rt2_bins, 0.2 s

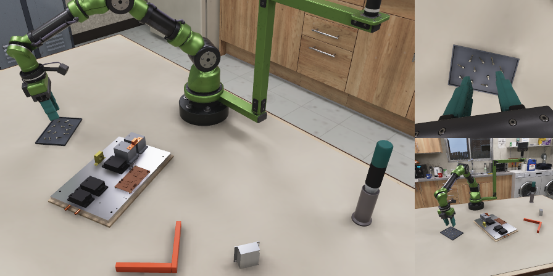R 425 -223 80, -17 8 -98, 44 90 0, 40. Camera 781 890 757, -54 -60 -59, -74 67 0

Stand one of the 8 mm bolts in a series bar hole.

0 130 130 108 134 141 135 202
